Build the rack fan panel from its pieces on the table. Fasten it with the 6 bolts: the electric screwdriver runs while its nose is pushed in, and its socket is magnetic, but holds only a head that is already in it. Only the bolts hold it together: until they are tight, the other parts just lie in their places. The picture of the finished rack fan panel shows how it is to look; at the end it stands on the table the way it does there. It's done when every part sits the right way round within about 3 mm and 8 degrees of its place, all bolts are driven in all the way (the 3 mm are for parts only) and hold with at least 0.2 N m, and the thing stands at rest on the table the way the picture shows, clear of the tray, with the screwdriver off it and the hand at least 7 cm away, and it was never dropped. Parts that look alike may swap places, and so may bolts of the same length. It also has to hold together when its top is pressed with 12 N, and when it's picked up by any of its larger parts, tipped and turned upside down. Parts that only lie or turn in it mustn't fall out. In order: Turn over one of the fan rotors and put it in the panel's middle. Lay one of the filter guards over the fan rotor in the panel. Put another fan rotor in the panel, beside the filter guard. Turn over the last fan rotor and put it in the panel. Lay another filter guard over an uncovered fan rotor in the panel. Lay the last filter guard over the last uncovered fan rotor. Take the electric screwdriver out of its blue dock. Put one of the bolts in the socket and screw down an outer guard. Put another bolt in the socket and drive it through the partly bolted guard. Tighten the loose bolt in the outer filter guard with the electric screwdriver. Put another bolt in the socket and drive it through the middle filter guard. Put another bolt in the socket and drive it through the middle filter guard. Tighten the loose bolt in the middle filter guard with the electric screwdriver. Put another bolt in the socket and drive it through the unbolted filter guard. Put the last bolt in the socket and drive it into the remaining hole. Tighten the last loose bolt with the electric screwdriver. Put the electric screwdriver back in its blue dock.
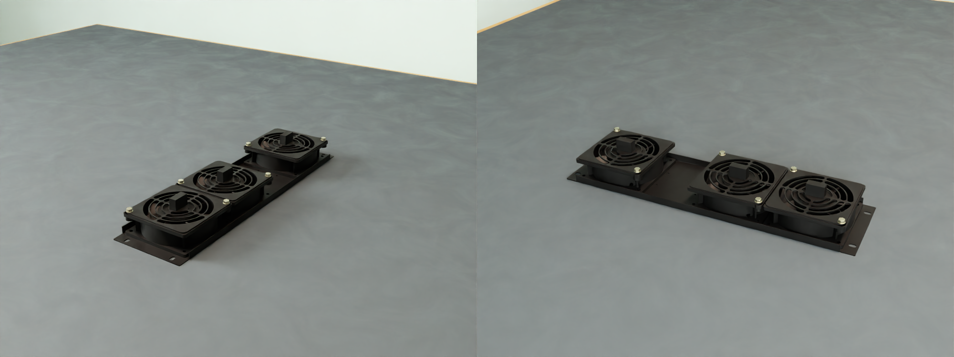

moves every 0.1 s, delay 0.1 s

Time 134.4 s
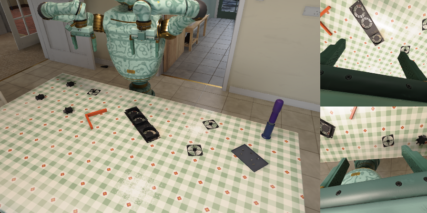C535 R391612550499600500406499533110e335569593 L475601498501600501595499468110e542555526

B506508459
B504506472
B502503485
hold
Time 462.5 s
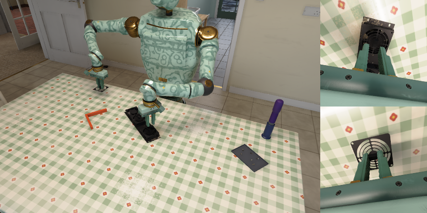C535 R409684557499600500413499548017e384606620 L496680468501600498414500449021e564635487

R540500465500512500500 L548493491
R540500465499512500500 L549496492e544498503
R541499466499512500500 L549497492501500500500
R542499466500512500500 L549498492
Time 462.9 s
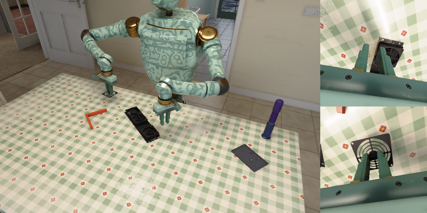C535 R425684544499600500421499562017e384615598 L514678465501600499414500449021e584634487

R541500466500512500500 L549498491
R540500466499512499500 L548497492
R540499467499512499500 L547497493
R540499467500512500500 L544498493e533494513
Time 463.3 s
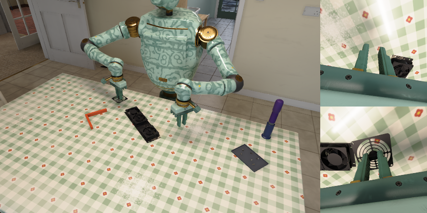C535 R443684529500600500434499575017e392620574 L535677461500600499414500449021e601630492

R540501467500512500500 L538499493
R534505471499510500500 L527499495
R527511478499508499500 L517498497500500500500
R515516488 L508499500
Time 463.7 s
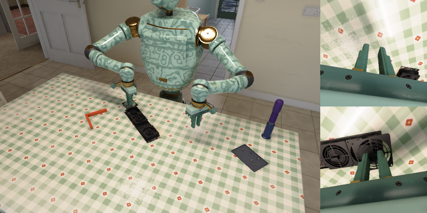C535 R460686515499600501448499585017e404623558 L550676458500600499414500449021e611628496

R505519497
R500515500499500500500
R499509501
R499504501
